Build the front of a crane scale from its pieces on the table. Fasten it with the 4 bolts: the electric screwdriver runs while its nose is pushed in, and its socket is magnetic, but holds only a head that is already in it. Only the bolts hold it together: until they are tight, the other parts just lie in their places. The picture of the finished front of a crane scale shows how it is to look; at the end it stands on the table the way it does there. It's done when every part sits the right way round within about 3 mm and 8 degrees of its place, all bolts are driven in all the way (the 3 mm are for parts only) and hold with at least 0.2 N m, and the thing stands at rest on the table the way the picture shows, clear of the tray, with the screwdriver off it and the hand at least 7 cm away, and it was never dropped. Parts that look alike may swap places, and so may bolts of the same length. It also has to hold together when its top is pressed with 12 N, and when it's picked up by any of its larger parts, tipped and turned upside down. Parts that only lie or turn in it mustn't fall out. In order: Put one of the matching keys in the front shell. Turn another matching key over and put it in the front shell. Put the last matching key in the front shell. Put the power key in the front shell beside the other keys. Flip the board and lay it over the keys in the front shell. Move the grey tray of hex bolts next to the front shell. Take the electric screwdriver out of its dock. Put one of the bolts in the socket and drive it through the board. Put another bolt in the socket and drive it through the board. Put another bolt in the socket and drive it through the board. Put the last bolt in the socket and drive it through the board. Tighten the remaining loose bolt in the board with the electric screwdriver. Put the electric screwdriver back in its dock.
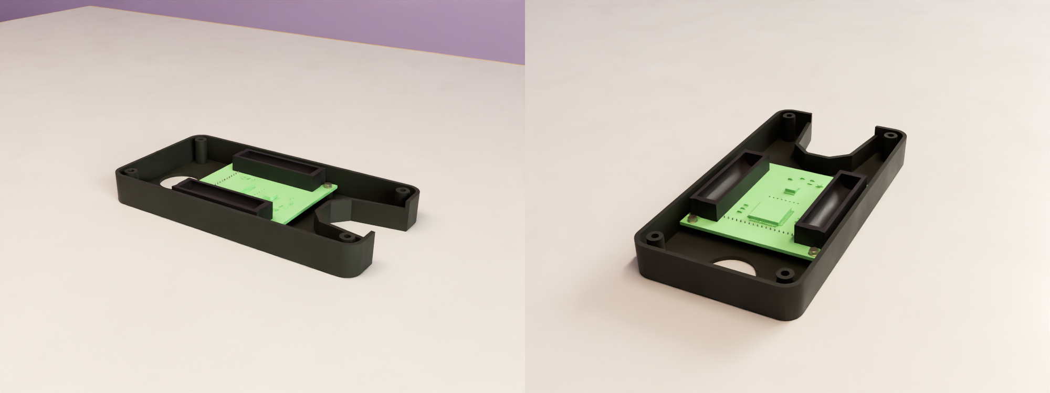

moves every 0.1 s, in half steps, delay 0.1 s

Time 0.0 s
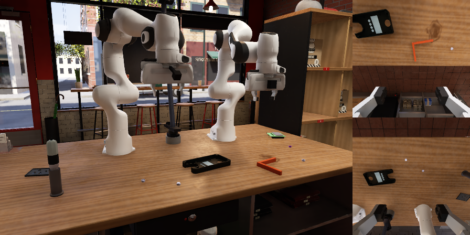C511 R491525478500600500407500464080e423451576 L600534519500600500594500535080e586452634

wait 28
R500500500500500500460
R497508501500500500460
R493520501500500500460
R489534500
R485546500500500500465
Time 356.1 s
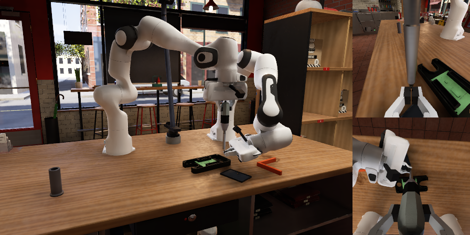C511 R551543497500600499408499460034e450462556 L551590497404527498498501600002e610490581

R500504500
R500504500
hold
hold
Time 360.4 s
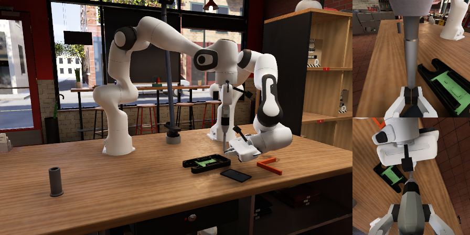C511 R551545497501600499486499401034e449463554 L551590497404527498498501600001e610490581

hold
hold
hold
hold
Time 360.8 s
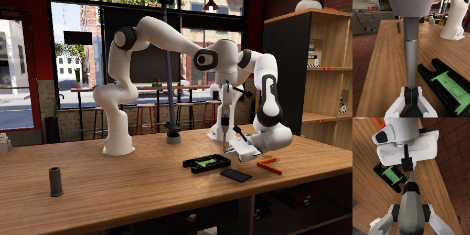C511 R551545497501600499486500401033e449463554 L551590497404527498498501600001e610490581

hold
hold
hold
hold
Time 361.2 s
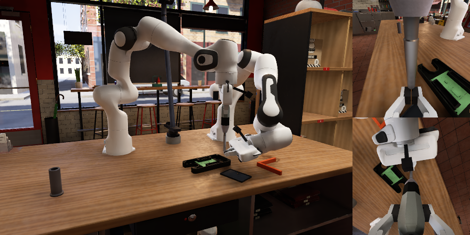C511 R551545497501600499486499401033e449463554 L551590497404527498498501600001e610490581

hold
hold
hold
hold
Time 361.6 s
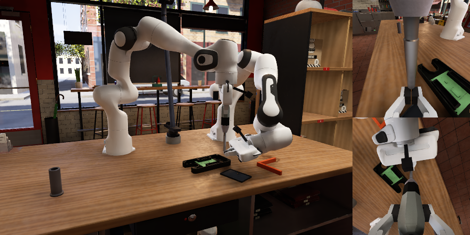C511 R551545497501600499486499401033e449463554 L551590497404527498498501600001e610490581

hold
hold
hold
hold
hold
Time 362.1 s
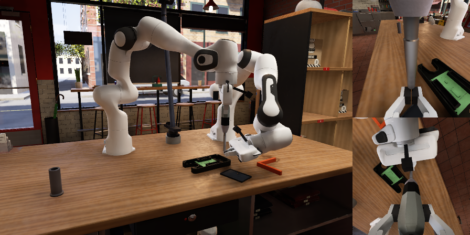C511 R551545497501600499486500401033e449463554 L551590497404527498498501600001e610490581

hold
hold
hold
hold
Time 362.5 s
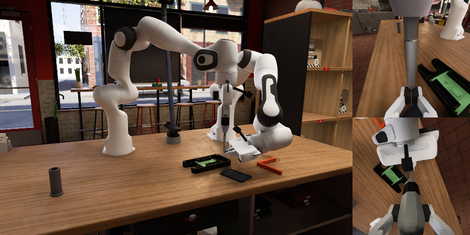C511 R551545497501600499486499401033e449463554 L551590497404527498498501600001e610490581

hold
hold
hold
hold
hold
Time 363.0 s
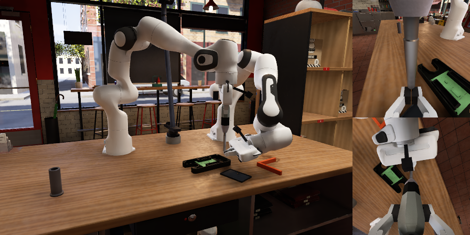C511 R551545497501600499486499401033e449463554 L551590497404527498498501600001e610490581

hold
L500500500500500500515
L500500500500500500509
hold
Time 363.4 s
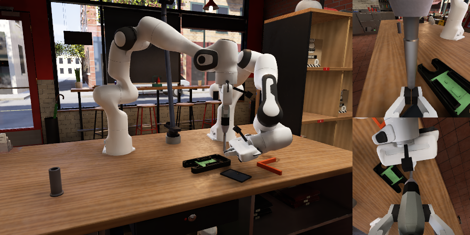C511 R551545497501600499486499401033e449463554 L551590497404527498498501600001e610490581

hold
hold
hold
hold
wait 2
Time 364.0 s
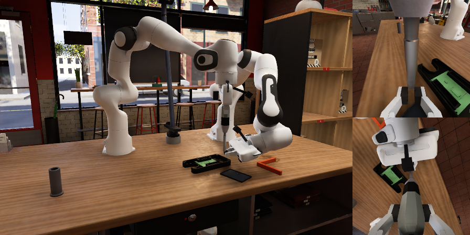C511 R551545497501600499486499401033e449463554 L551590497404527498498501600010e610490581

hold
hold
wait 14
R500494500 L504498500
R500484500 L518496499
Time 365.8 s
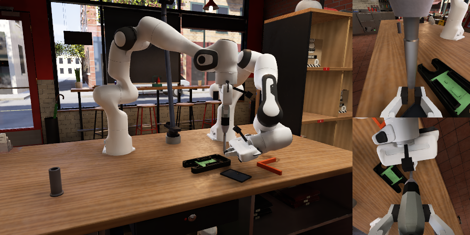C511 R551545497501600499486499401033e449463554 L551590497404527498498501600010e610490581

R497478501 L533492505501500498500
R492486509500498500500 L541494522501500494500
R486498518 L539496545500500489490
R485502526500496500500 L538504573501500483500
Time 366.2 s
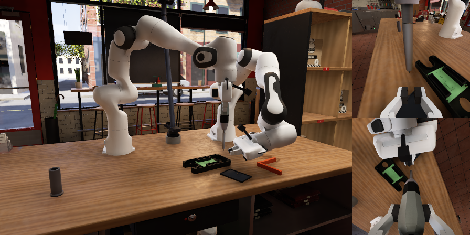C511 R550542498501600500487500401033e448462555 L558589500404529498498501600010e611488583

R485504530500494500500 L537510592501500478500
R483508539500494500500 L529516600501502477500
R486512544500492500500 L520524596501502477500
R491510546500492500500 L510536578502502479500
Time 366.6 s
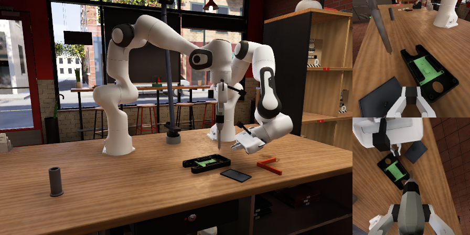C511 R546544505501600499491500400033e445459559 L565591519410543498498501600000e609476592

R497512549500492500500 L500546556502502486500
R501514553502492501500 L489546530
R506518553502490501500 L486540512502502496500
R513522545500492500500 L488532502
